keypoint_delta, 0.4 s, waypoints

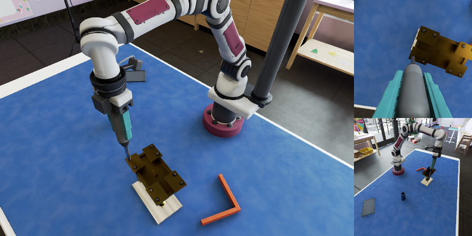R -129 435 364, 1 100 -1, 79 -1 -61, 33. Camera 724, 2 73 69, 100 -2 0

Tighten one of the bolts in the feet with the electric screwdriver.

R500505500507499493493499505
